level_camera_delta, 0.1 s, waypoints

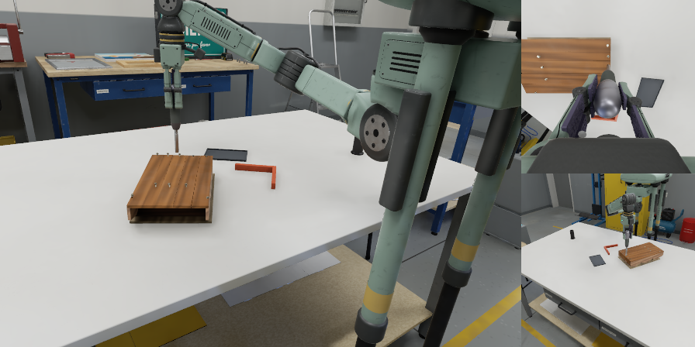R -226 228 1002, 0 100 0, -8 0 100, 33. Base. Camera 460, 2 40 92, 100 -5 0

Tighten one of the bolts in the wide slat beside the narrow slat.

R506503502500500501482 B500500500
